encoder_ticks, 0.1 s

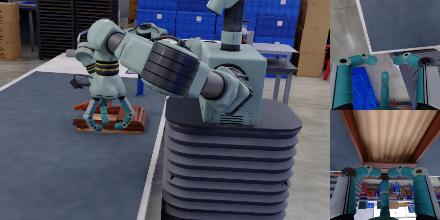R joints 103 43 -123 68 -106 119 -87, 482 -400 119, -44 -3 -90, -39 -89 22, 19, tips 0 -18 131, 14 7 131, -16 9 133. L joints 130 60 -112 124 -102 111 -44, 370 290 269, -1 0 -100, 36 -93 -1, 40, tips 0 28 133, 24 -14 133, -24 -14 133. Torso joints 301. Base. Camera 208 1216 652, 1 -94 -33, -100 -3 5
3220,2541,644,2818,848,3407,1063,19,0,-18,131,14,7,131,-16,9,133,3529,2726,779,3460,882,3308,1546,40,0,28,133,24,-14,133,-24,-14,133,301,0,0,2048

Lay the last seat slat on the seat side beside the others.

3206,2557,648,2819,849,3388,1067,4,0,-17,131,11,7,130,-12,7,130,3529,2726,779,3460,882,3308,1546,40,0,28,133,24,-14,133,-24,-14,133,301,0,0,2048
